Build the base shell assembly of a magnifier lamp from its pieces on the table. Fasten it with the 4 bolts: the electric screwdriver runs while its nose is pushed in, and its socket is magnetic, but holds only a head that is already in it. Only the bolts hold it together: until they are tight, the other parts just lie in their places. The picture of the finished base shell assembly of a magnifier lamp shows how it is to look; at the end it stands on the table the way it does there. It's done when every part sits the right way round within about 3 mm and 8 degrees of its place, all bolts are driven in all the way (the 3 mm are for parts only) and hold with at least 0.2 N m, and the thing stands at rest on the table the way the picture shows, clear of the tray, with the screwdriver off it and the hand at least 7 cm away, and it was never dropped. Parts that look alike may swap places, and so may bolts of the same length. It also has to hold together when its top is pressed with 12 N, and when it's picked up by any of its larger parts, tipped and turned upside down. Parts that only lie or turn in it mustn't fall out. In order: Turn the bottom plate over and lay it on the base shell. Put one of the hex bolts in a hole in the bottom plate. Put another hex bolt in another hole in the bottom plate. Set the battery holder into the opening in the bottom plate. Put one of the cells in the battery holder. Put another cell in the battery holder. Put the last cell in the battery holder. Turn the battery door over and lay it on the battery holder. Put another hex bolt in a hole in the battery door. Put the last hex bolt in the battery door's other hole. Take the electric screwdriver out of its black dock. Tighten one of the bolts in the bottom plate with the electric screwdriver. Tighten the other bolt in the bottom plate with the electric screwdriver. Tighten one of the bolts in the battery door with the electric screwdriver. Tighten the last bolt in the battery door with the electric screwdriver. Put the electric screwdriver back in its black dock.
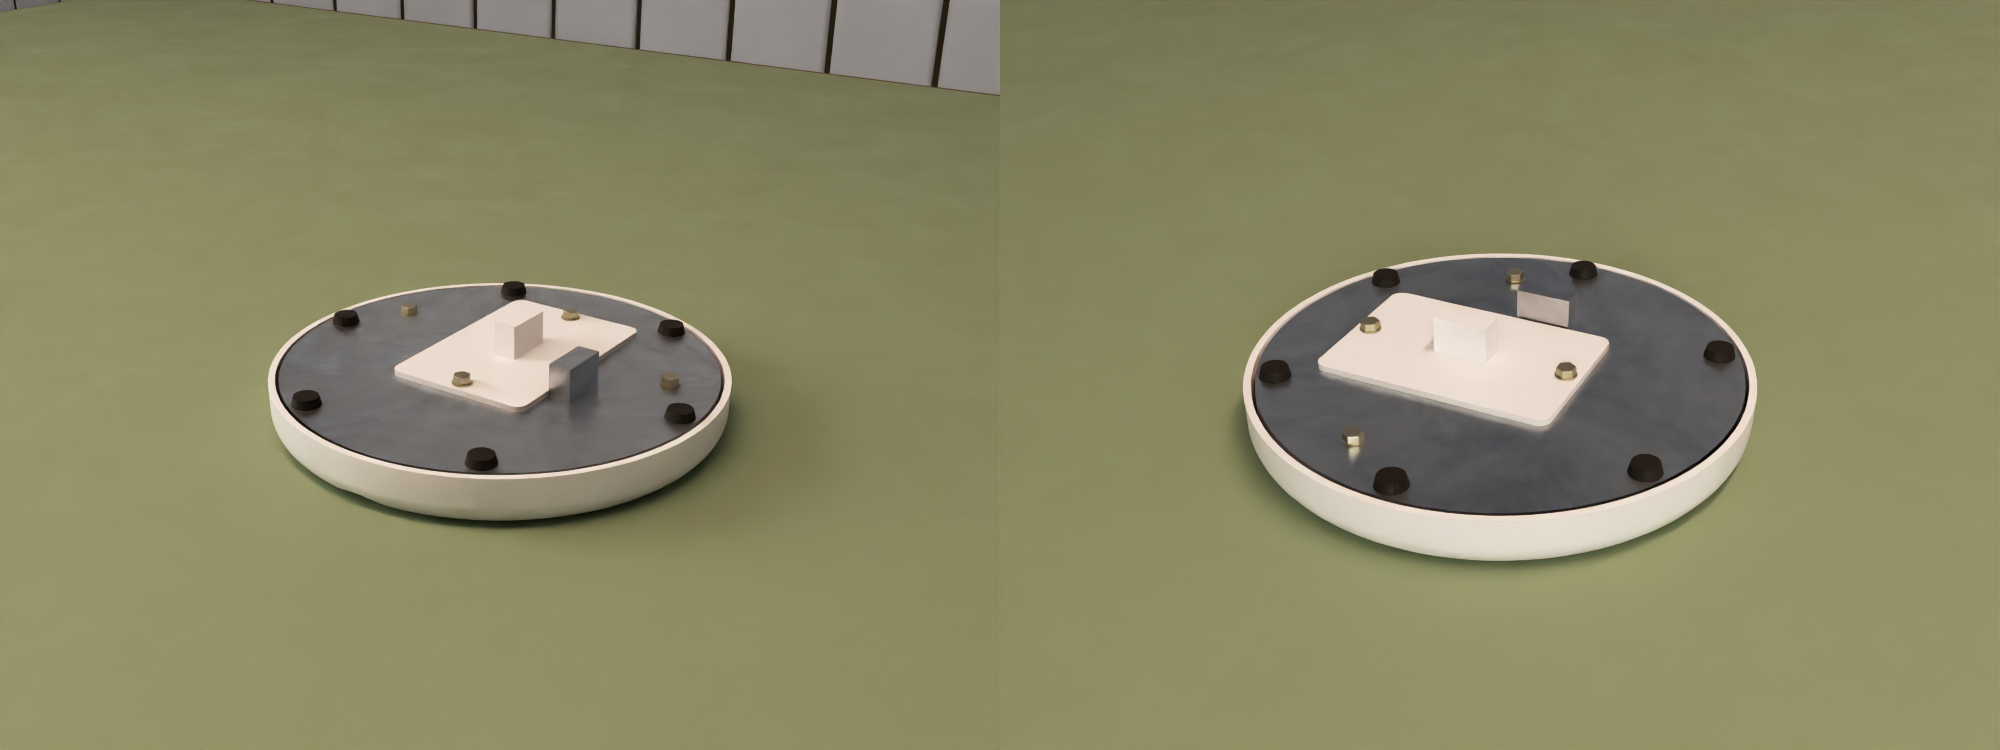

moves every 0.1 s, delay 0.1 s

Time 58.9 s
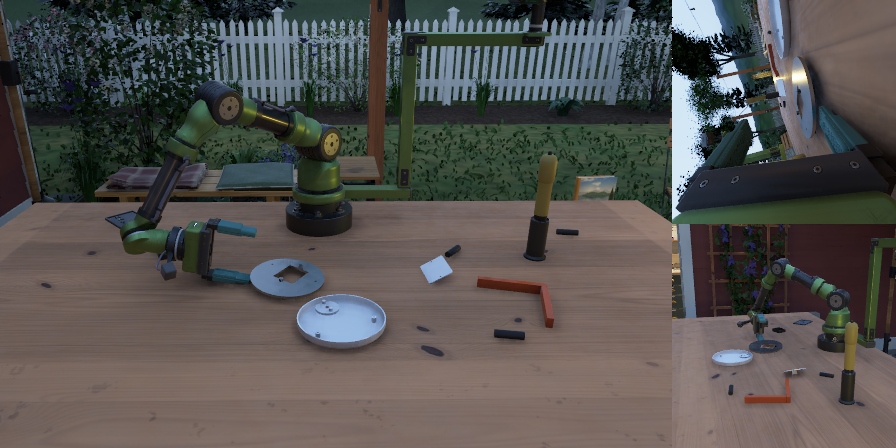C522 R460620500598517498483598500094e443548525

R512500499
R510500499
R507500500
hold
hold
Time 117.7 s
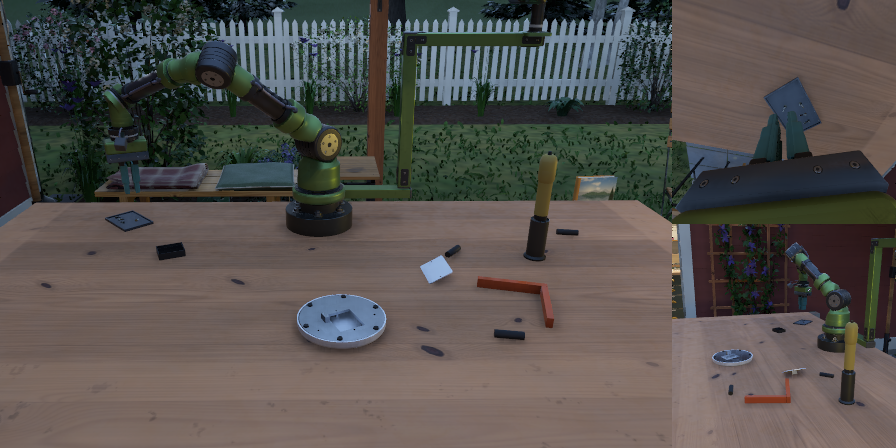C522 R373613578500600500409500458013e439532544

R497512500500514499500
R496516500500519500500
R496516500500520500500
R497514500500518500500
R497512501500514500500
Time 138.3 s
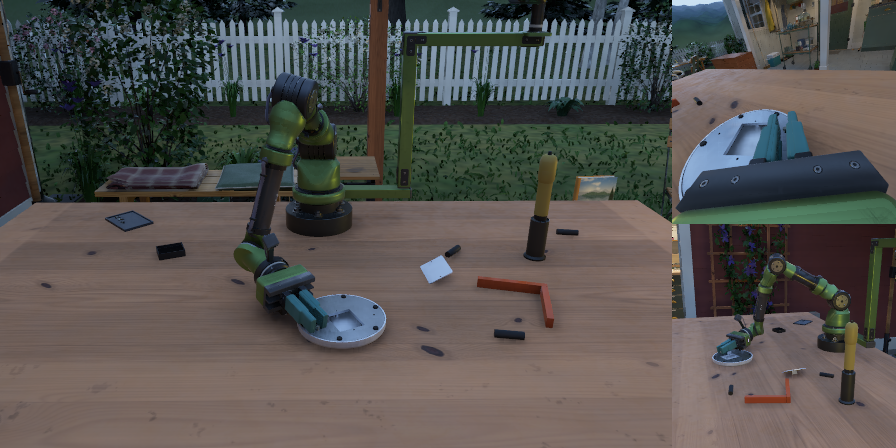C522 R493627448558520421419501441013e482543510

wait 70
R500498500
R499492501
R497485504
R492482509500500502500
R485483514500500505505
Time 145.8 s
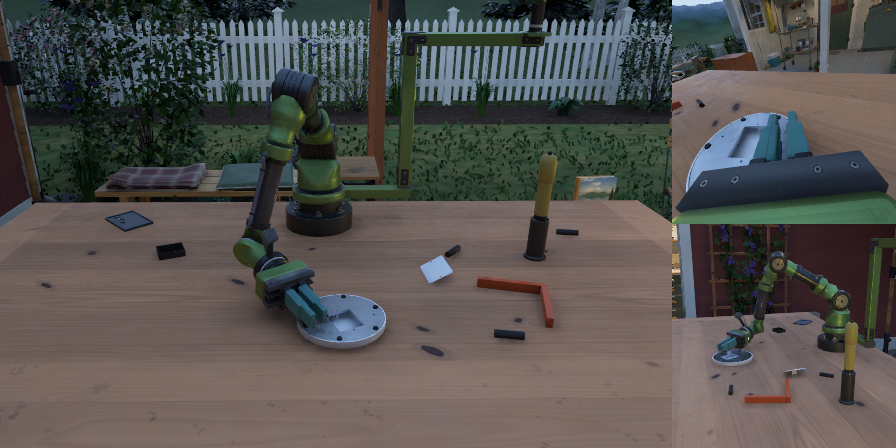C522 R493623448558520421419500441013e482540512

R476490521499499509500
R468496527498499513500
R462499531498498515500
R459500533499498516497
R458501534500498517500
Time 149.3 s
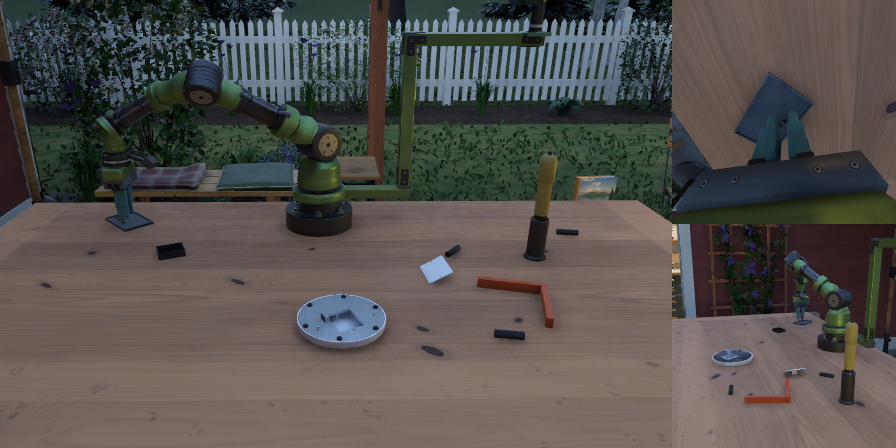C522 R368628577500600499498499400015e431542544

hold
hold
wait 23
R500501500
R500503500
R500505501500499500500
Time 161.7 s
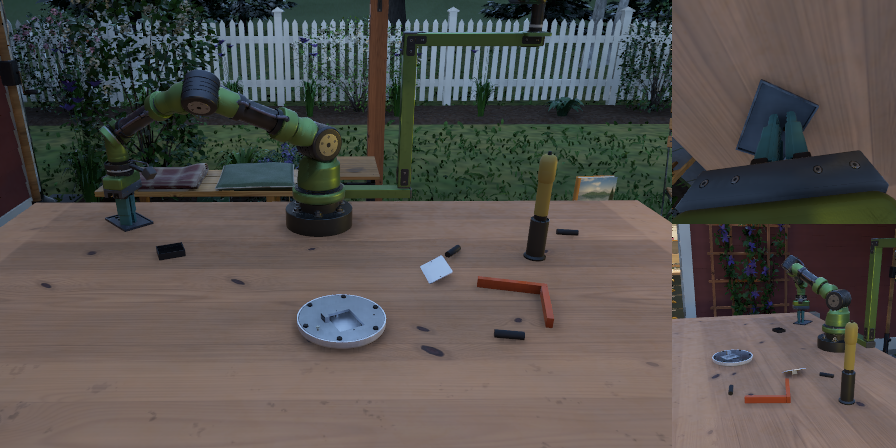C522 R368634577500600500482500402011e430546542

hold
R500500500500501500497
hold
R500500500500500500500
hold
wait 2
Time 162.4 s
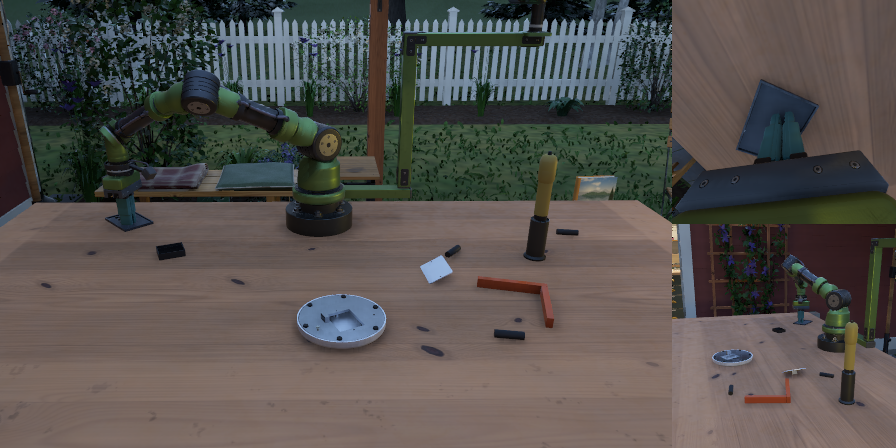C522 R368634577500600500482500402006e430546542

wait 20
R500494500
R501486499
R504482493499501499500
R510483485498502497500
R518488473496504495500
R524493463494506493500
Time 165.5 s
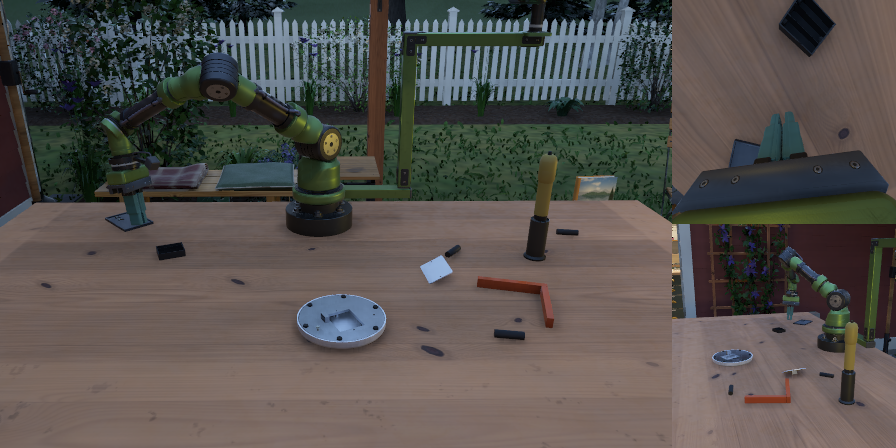C522 R385625552514598486468491406006e443537534

R535495457493506492500
R536495458493506492500e522491490
R536496460493507491500
R537498461493507491500
R538499460493507491500
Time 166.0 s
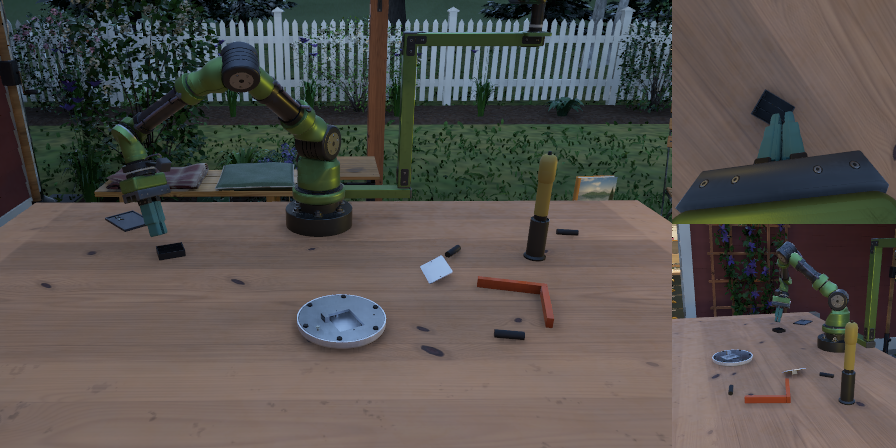C522 R404622530526592471455485412006e455531529

R539499461493507492500
R540500462493507492500
R541500464492506492500e522496493
R541499465492506491500
R541499465493507491500
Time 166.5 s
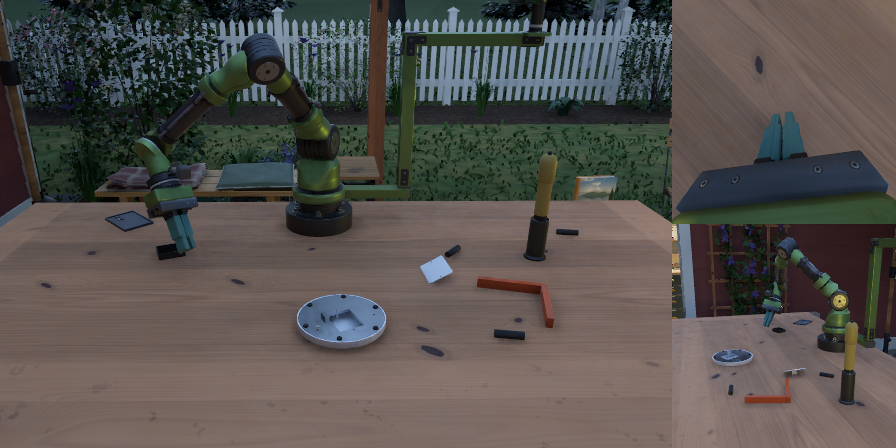C522 R425622509535583456442482420006e467528526

R542499465493507491500
R543498466493507492500
R543498468493507492500
R544498470493507491500
R545497471492507491500e524498498
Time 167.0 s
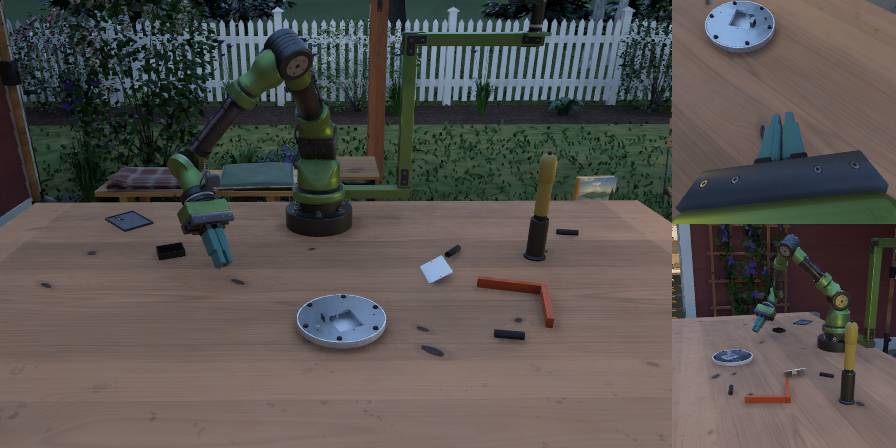C522 R448621491540570441430482431006e479525524

R545496473492507491500
R546497474492507491500
R547497475492508491500
R547497476492508491500
R547496477492507491500e529504499
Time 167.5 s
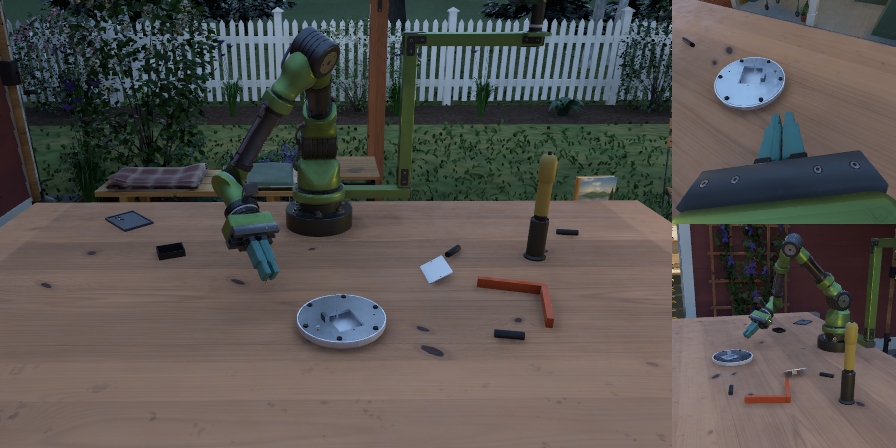C522 R473620477541554427418486444006e492524524

R547496478492507491500
R548496480492508490500
R548496481492509490500
R546496484492508491500
R543497487492507491500
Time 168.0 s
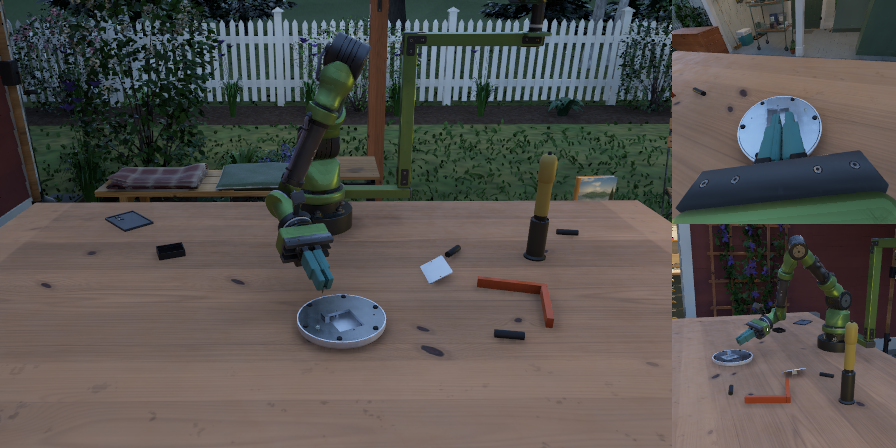C522 R498618465538535414410494458006e508527524

R536499490493506492500
R529501492495506494500
R520506494496504496500
R512511496497502498500e515517493
R506514498499501499500
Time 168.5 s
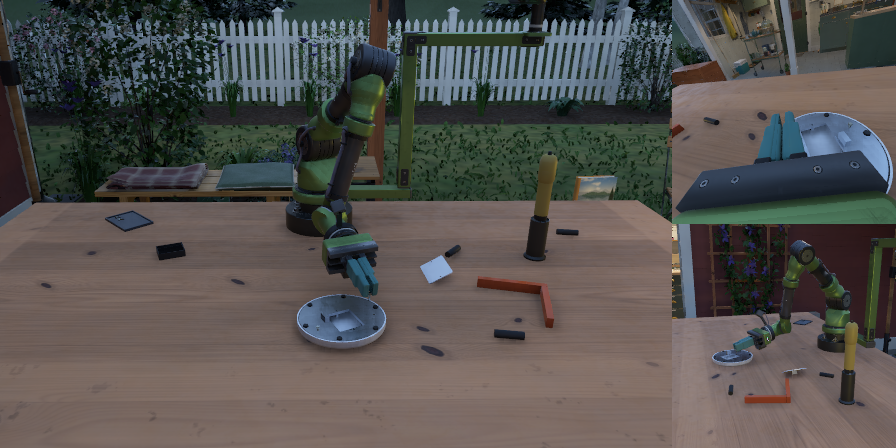C522 R516618460532521408405502468006e519532524

R502512499
R500508500
hold
hold
hold
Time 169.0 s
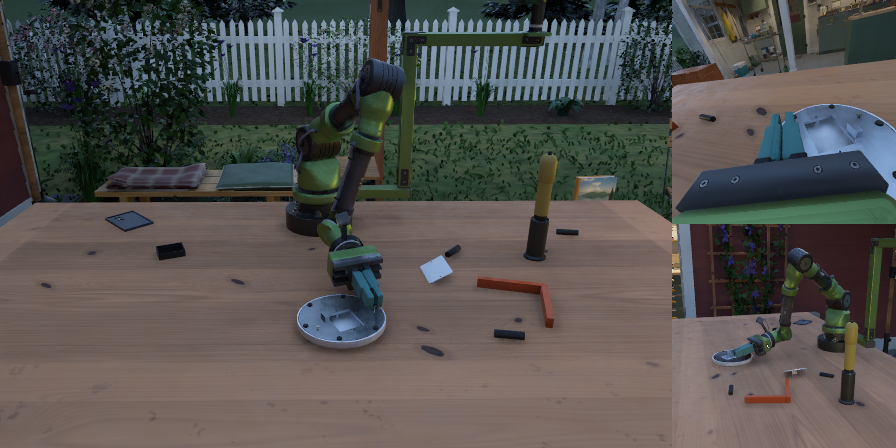C522 R518623460531520407405502469006e522538521

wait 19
R500501500
R500502500
R501502500
R501502499
R500502499
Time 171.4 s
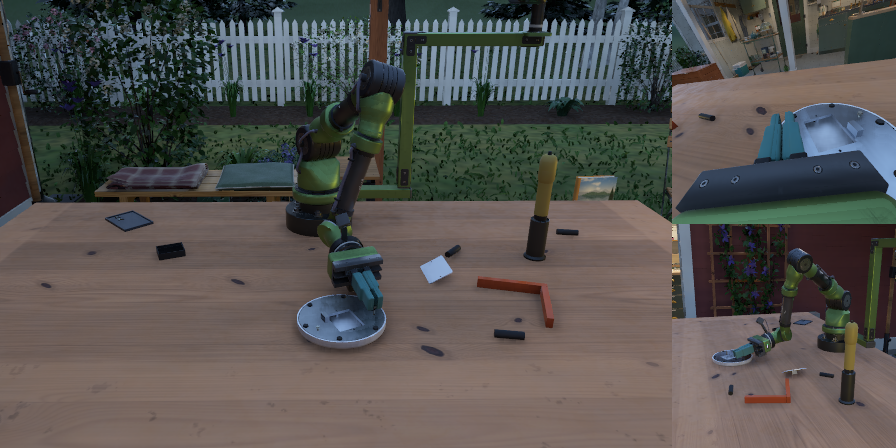C522 R518624460531520407405502469006e522538521

hold
R500501500
R500502500
hold
hold
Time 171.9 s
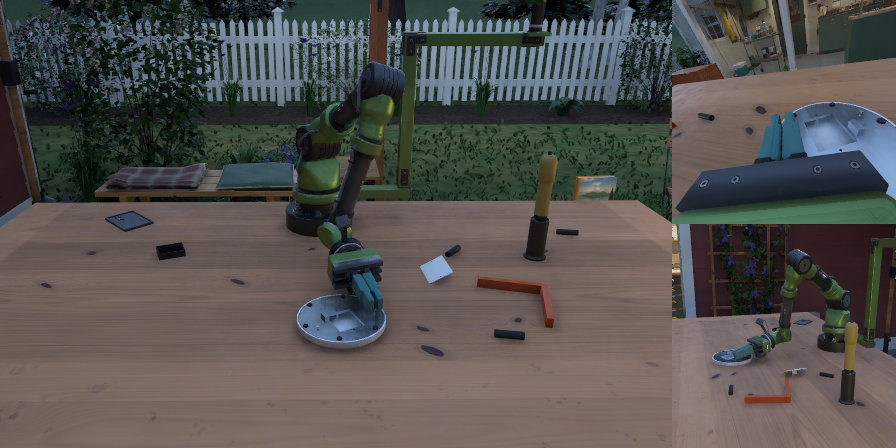C522 R518625459531520407405503469006e523539520

hold
hold
hold
hold
hold
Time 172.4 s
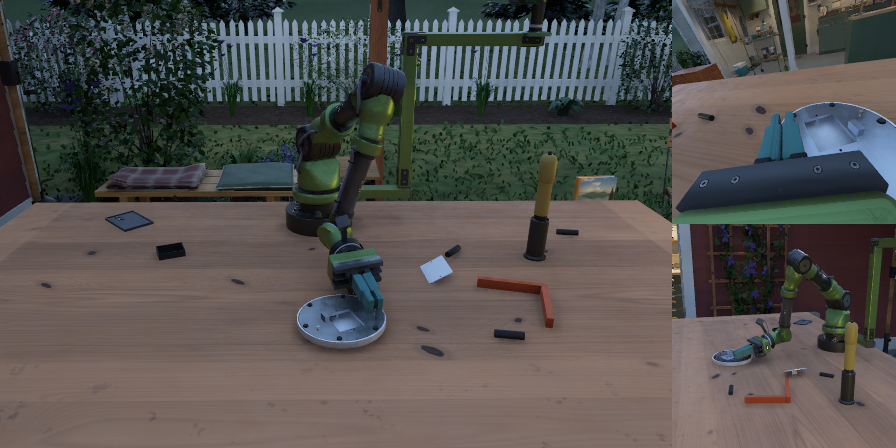C522 R518625459531520407405503469006e523539520

hold
hold
hold
hold
hold
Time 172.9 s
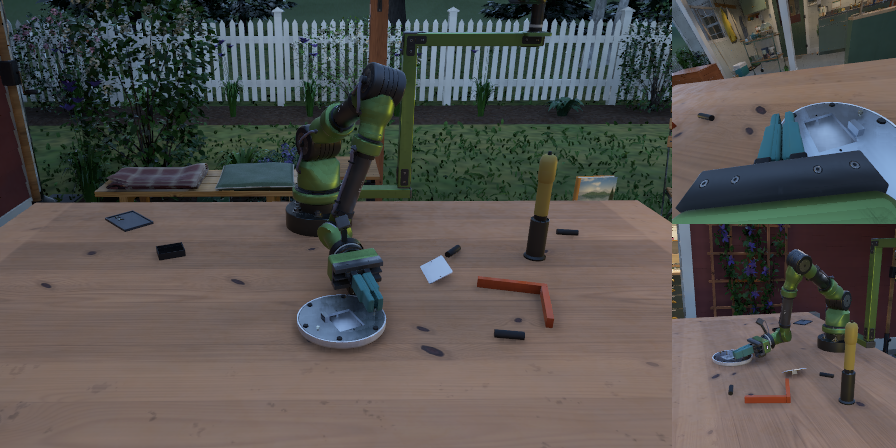C522 R518625459531520407405503469006e523539520

hold
hold
hold
hold
hold
hold
hold
hold
hold
hold
hold
hold
R500501501
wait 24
R500501501
hold
R500501501
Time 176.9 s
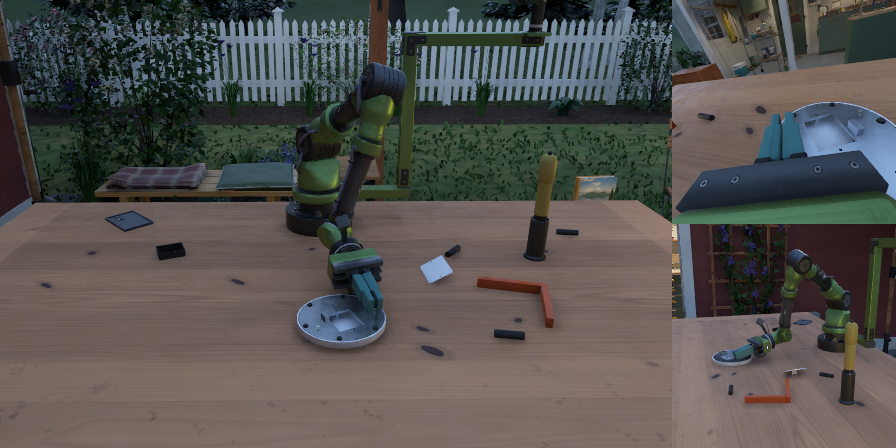C522 R518625459531520407405502469006e523539520

hold
R500500501
hold
hold
hold
hold
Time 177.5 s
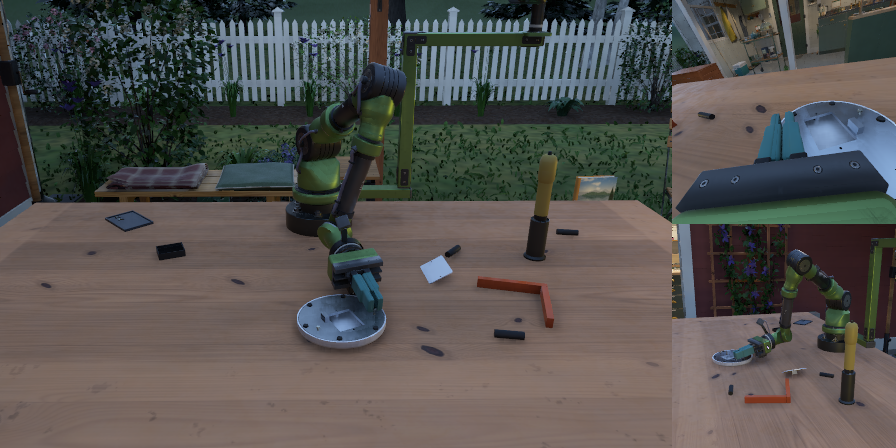C522 R518625460531520407405502469006e523539520

hold
hold
hold
hold
hold
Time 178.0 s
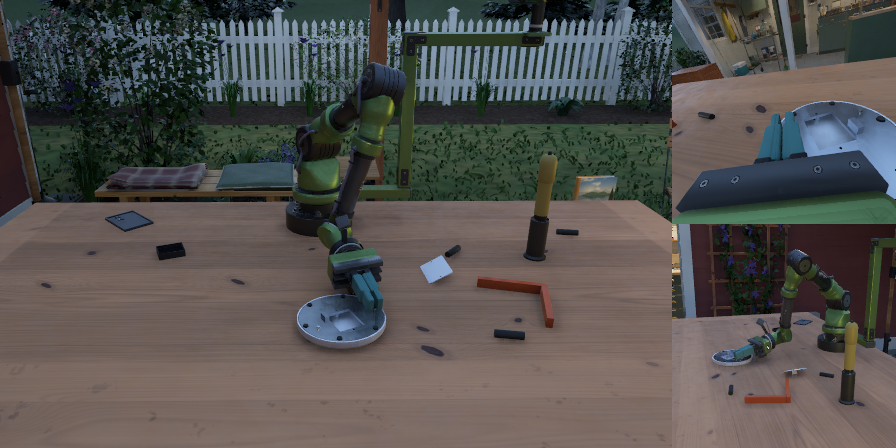C522 R518625460531520407405502469006e523539520

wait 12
R500500500
hold
R500501499
R500502499
R500502500
R500502500
R500502500
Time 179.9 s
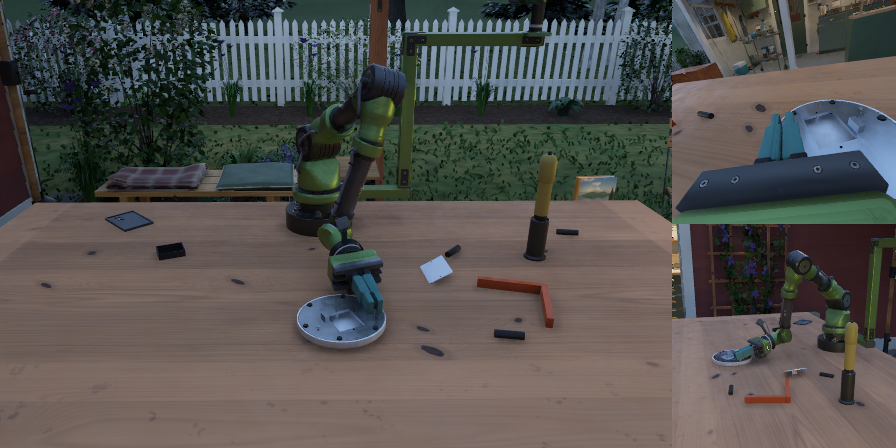C522 R518626460531520407405502469006e523540520

R500502500
hold
hold
hold
hold
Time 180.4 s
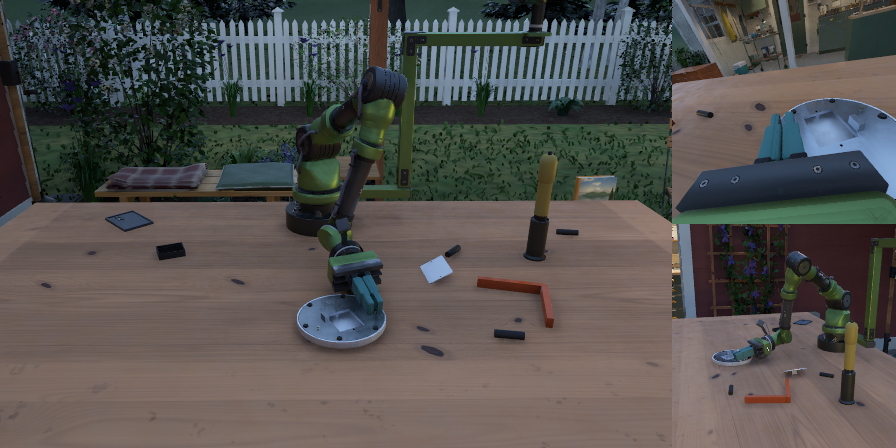C522 R518626460531520407405502469006e523541520

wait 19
R500500500500500500507
hold
hold
hold
hold
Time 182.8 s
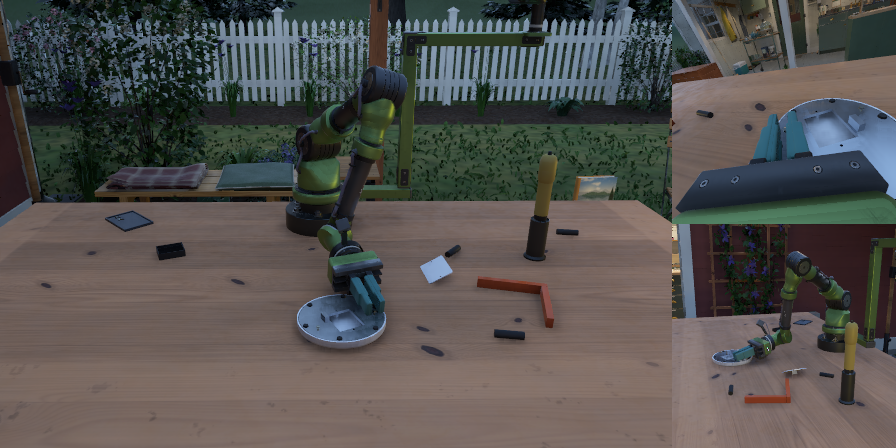C522 R518626460531520407405502469013e523541520

hold
hold
hold
hold
hold
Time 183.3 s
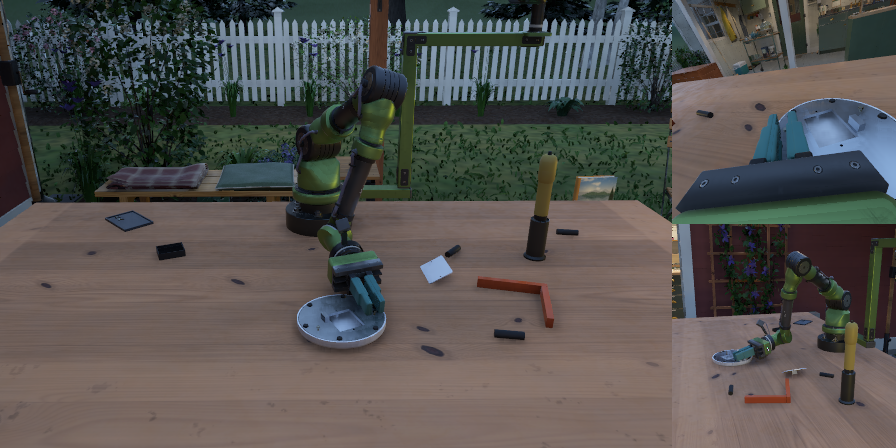C522 R518626460531520407405502469013e523541520

hold
hold
hold
hold
hold
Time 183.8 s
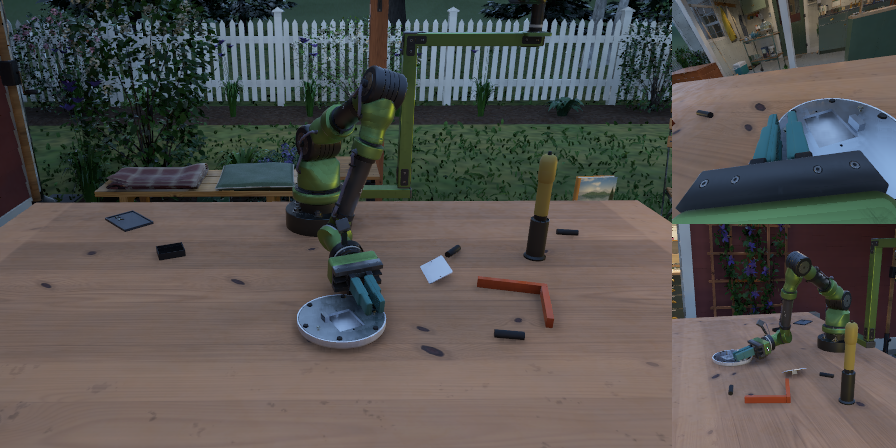C522 R518626460531520407405502469013e523541520

hold
hold
hold
hold
hold
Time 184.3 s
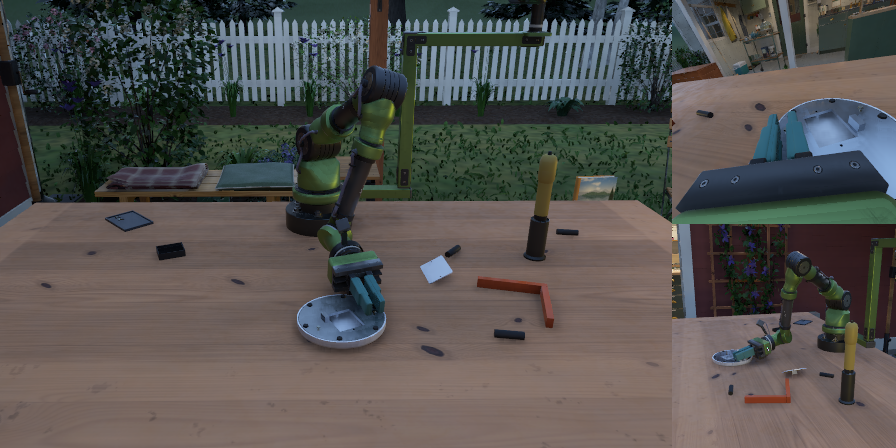C522 R518626460531520407405502469013e523541520

hold
hold
hold
hold
hold
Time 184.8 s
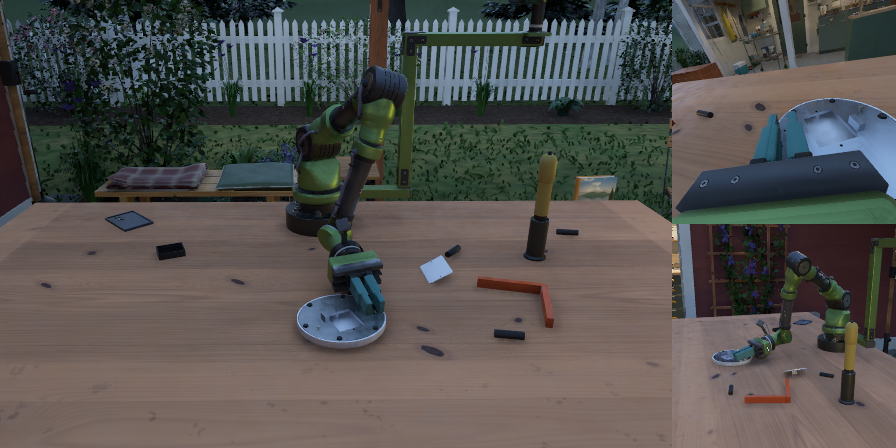C522 R518626460531520407405502469013e523541520

hold
hold
hold
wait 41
R500496501
R499489502
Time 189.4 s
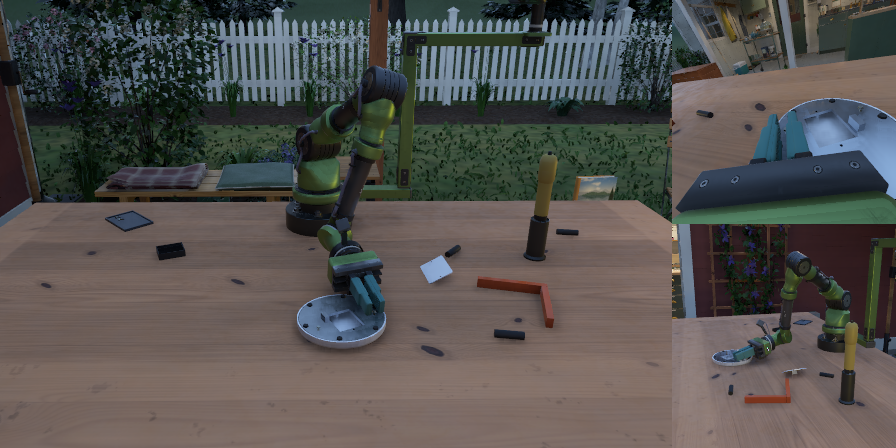C522 R518626460531520407405502469013e523541520

R497483505500499500500
R493482508500497501506
R484486509501493504500
R475493510503489507500
R466499513504485509500
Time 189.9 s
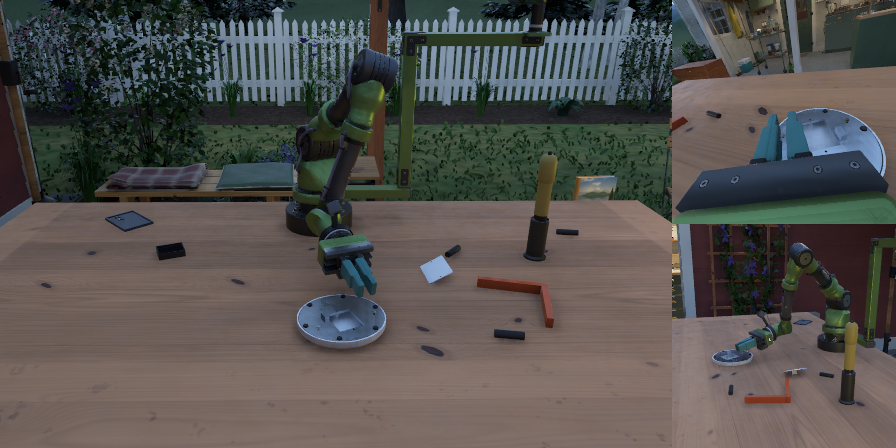C522 R513619463537523410407499462013e519533523

R460502516504482510500
R456502518504480511500e463501488
R456502520505480511500
R457503523505480511500
R457503525505480510500
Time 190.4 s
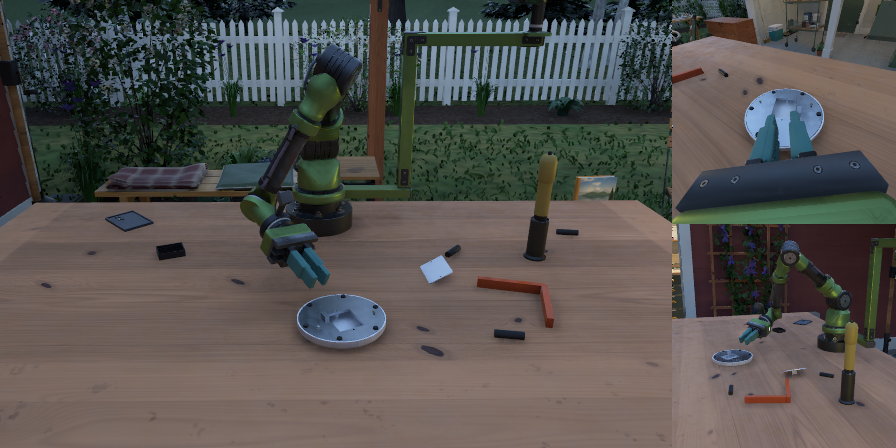C522 R491619472558538428426487434019e501532518

R456503527505481510500
R456503528504481510500
R457502528504482510500
R457501529505482510500
R457501529505482510500e475503503
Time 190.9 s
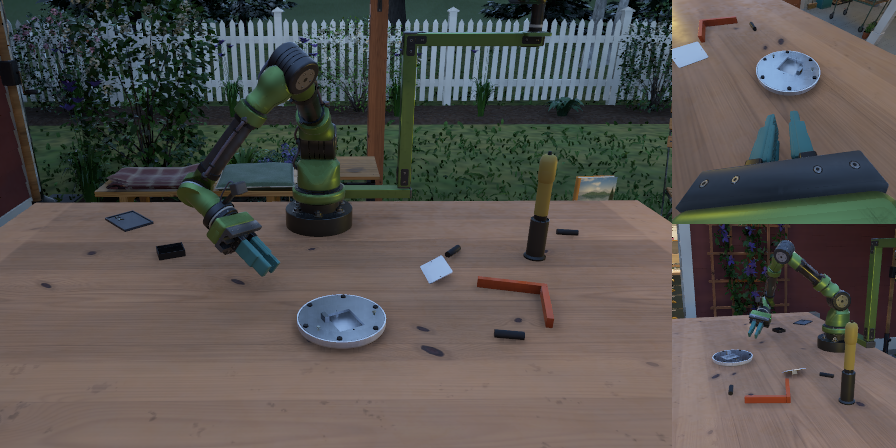C522 R467620487570555454456482412019e481531519

R457502530504483510500
R458503531504483510500
R458503532504483510500
R458502532504483509500
R458501533504484509500
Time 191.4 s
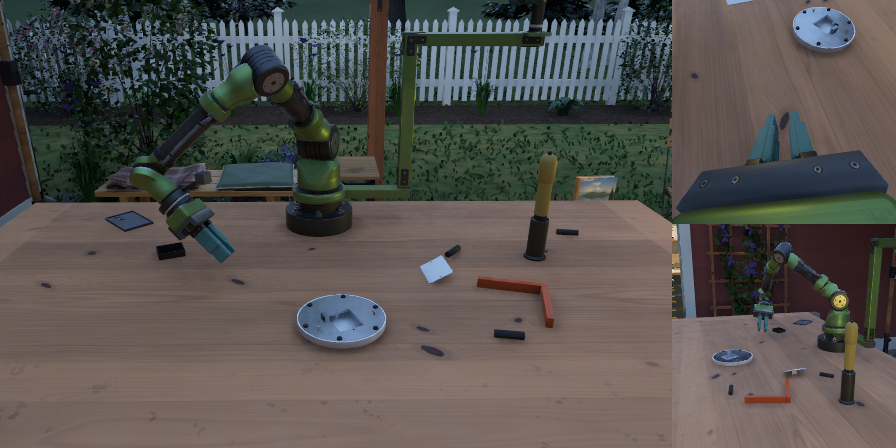C522 R446621502569569478486484402019e467533521

R459501533504484509500
R459501534504483510500e485506503
R460500534504484510500
R460500534504485509500
R464500531504486508500
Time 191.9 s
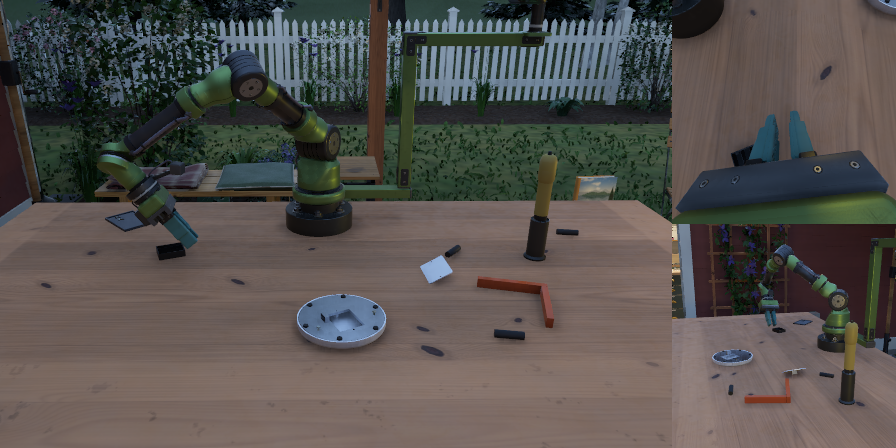C522 R424621520559581503518491402019e457535524

R469500527503487507500
R476504520502490506500
R482510514502493504500
R490513508501496502500
R496512503
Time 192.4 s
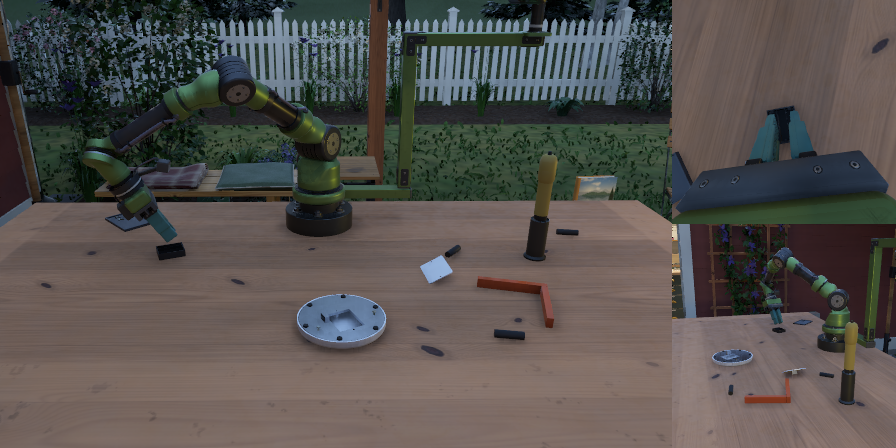C522 R409623532547586519538499408019e451538526

R499508500500500501500
hold
R500501500
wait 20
R500501500
R500504500
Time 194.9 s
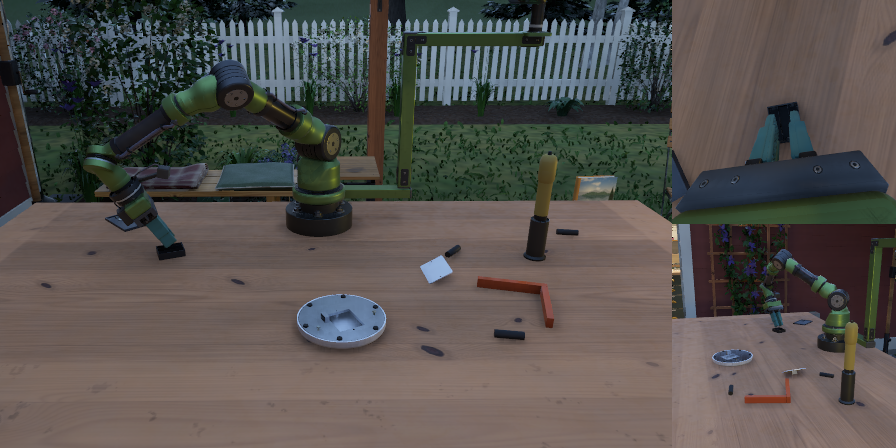C522 R408627533546587519539500408019e450540525

R500506500
R500506500
R500505500
R500505500
R500506500
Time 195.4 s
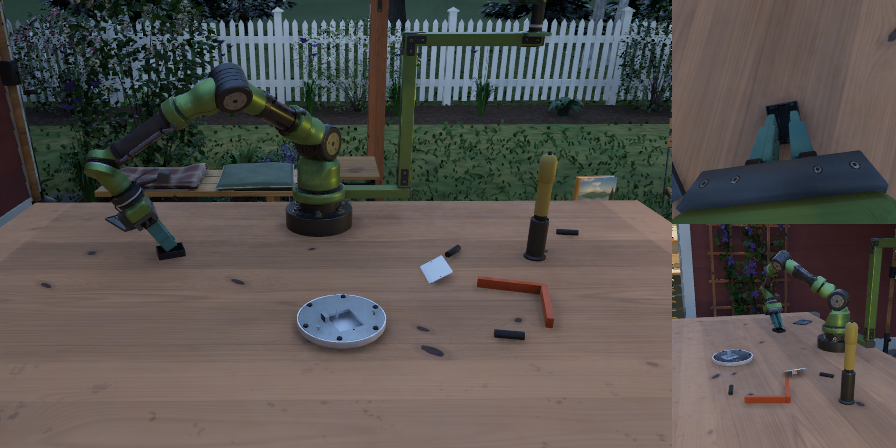C522 R408629533546587519539500408019e449541525

R500506500e500506496
R500505500
hold
hold
R500500500500500500495
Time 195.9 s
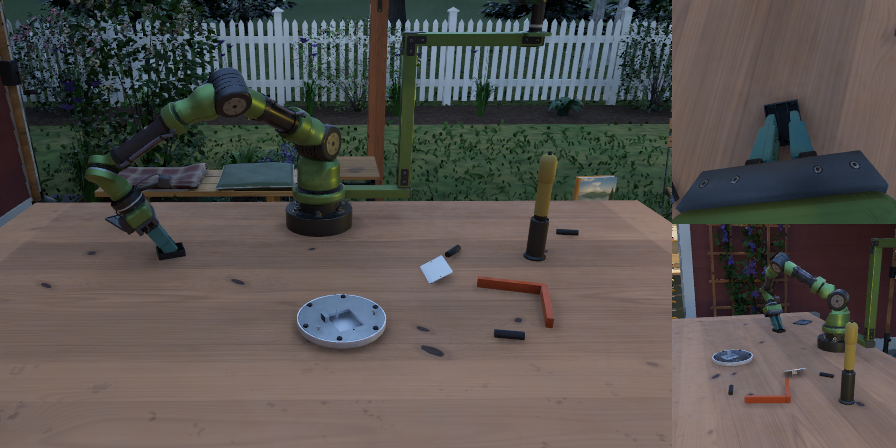C522 R408632533546587519539500408019e449543524

hold
hold
R500500500500500500495
hold
R500500500500500500495
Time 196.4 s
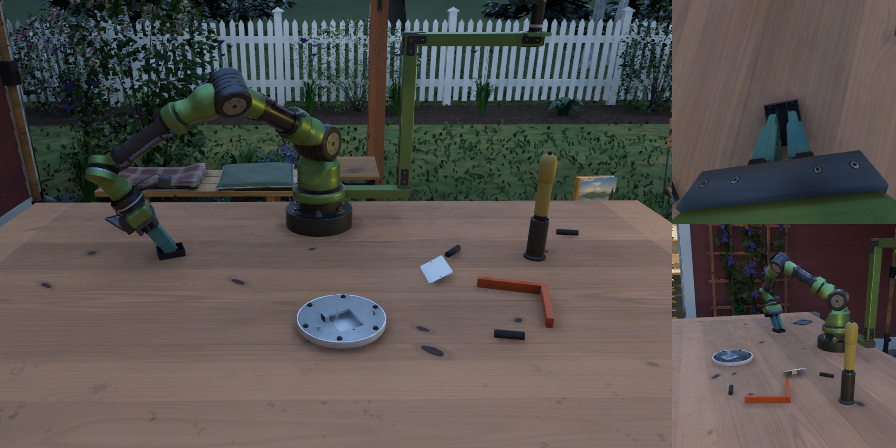C522 R408632533546587519539500408014e449543524

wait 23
R501496500
R502488499
R505484496500501502500
R513486489500504504500
R522491481500507506500
R530496475499510508500
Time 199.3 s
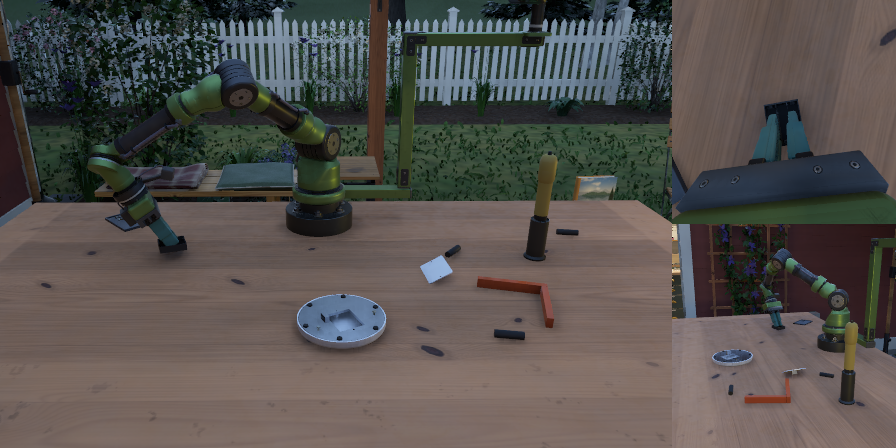C522 R411627531544588518537501407014e453538524

R535498470498512509500
R538499467498513508500e546486493
R540499466498514507500
R540498466497516507500
R540498467496517506500
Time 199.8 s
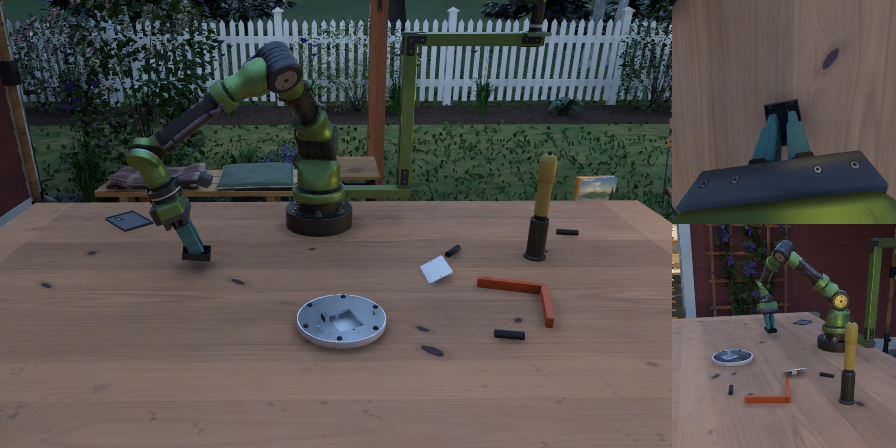C522 R427625517534594509518502402014e476530520

R540498467495517504500e543493503
R540497467495517503500
R540497467496518501500
R540497468496518500500
R541496468495519499500
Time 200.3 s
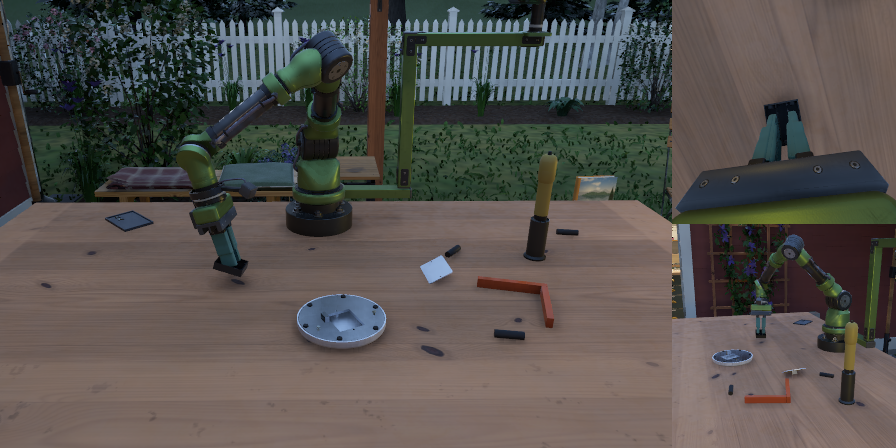C522 R451624498525596490483495402014e499526523

R541496467495520498500e539503509
R541496467495520497500
R541496467496520496500
R542495468496520494500
R542495468496520493500
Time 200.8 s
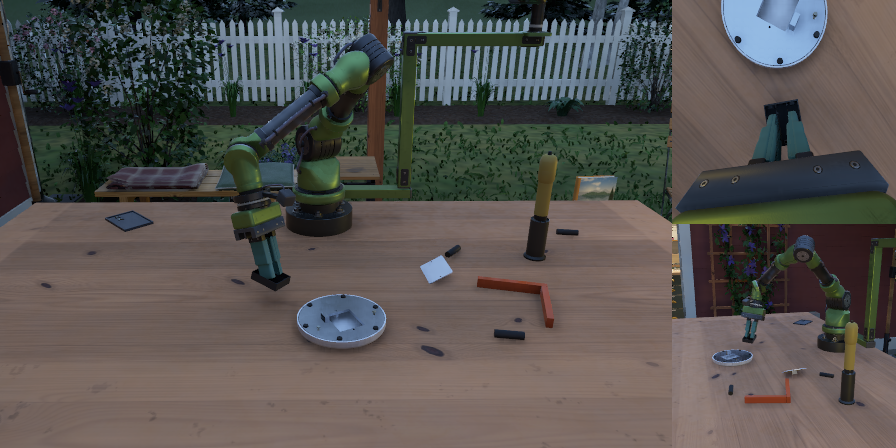C522 R472622480522594474449488415014e519528528

R542496467496521493500e534516509
R540498468497521492500
R538499472498519492500
R533501476498517492500
R528502480499514493500
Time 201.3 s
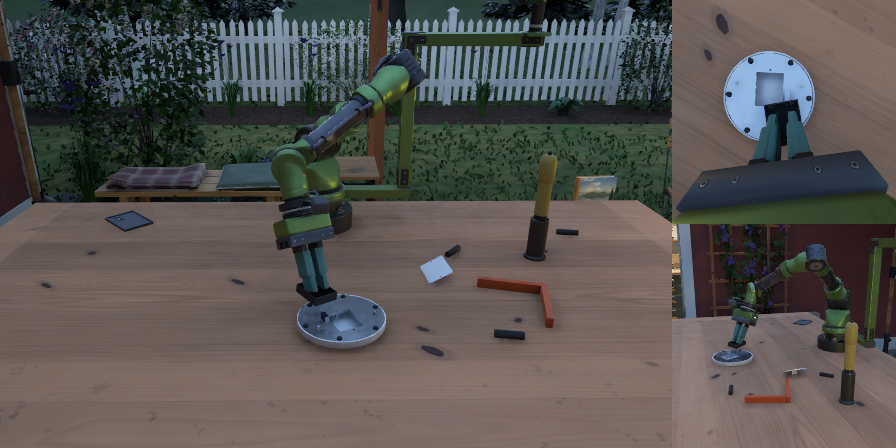C522 R494620464522589461420493440014e535536532

R521505484499511494500
R514510490499507496500e511515499
R508513494499504498500
R503513498500502499500
R500509500
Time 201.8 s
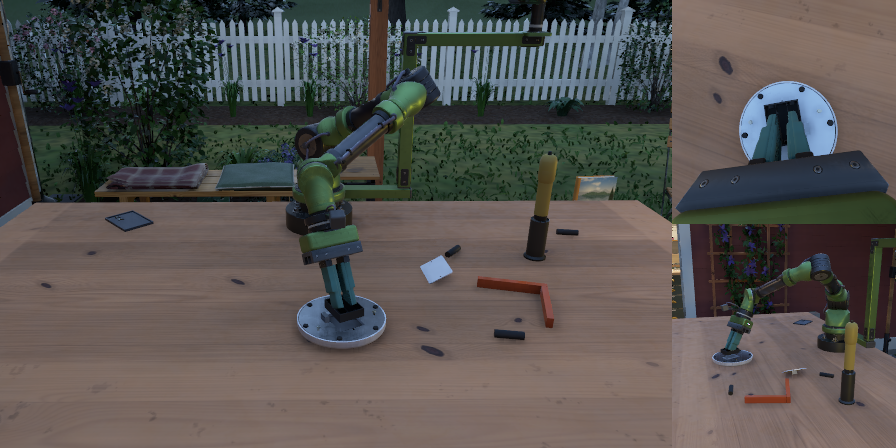C522 R504623456522587456411500454014e542544533

hold
R500501500
hold
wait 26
R500501500
R500502500
